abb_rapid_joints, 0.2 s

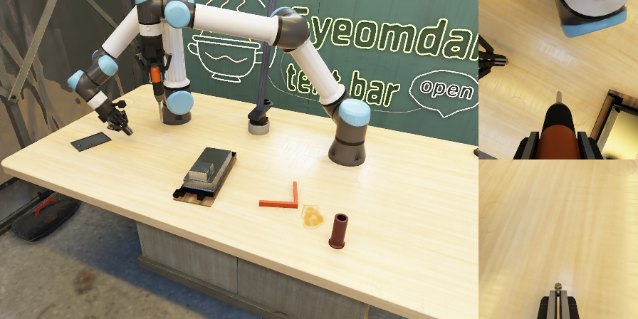R joints -46 1 132 97 76 29, 365 -459 74, -21 57 -79, 97 21 -10, 2. L joints 57 37 41 79 89 -95, 350 -279 341, 0 -1 -100, -47 88 -1, 35. Camera 1407 564 811, -76 -36 -54, -43 90 0
T_ROB_R: MoveAbsJ [-46.2,0.6,132.0,97.4,75.8,29.0], vmax, fine, tool0;
T_ROB_R: g_MoveTo 1.8;
T_ROB_L: MoveAbsJ [57.1,37.3,41.0,79.0,89.5,-94.9], vmax, fine, tool0;
T_ROB_L: g_MoveTo 34.6;

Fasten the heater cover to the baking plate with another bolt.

T_ROB_R: MoveAbsJ [-43.4,4.5,130.1,87.2,69.5,24.4], vmax, fine, tool0;
T_ROB_R: g_MoveTo 0.4;
T_ROB_L: MoveAbsJ [57.1,37.4,40.8,78.9,89.5,-94.9], vmax, fine, tool0;
T_ROB_L: g_MoveTo 25.0;
